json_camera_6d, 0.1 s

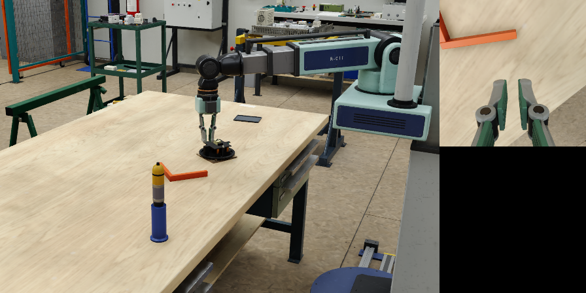R -39 -30 1808, -1 96 29, 96 -8 28, 12. Base. Camera 1488, 2 -94 -34
{"arm": {"position": [-0.039, -0.030, 1.808], "rotation": [-0.287, -0.279, 0.916, 0.958, -0.076, 0.276], "gripper": 0.012}, "base": [0.000, 0.000, 0.000]}

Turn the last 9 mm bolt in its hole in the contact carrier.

{"arm": {"position": [-0.026, -0.036, 1.853], "rotation": [-0.003, -0.299, 0.954, 1.000, 0.018, 0.008], "gripper": 0.012}, "base": [0.000, 0.000, 0.000]}
